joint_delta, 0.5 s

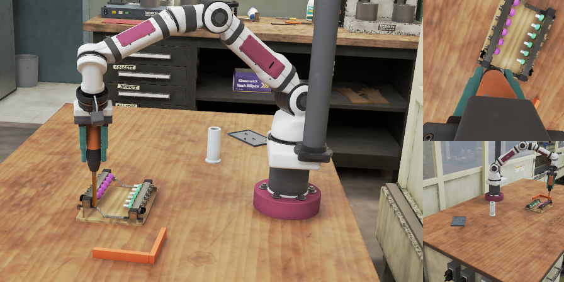R joints -26 44 71 -41 83 85, 461 154 162, 6 -27 -96, -97 -24 1, 32. Camera 150 1472 652, 3 -95 -31, -100 -5 5

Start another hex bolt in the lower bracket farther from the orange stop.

R500496496496510501468
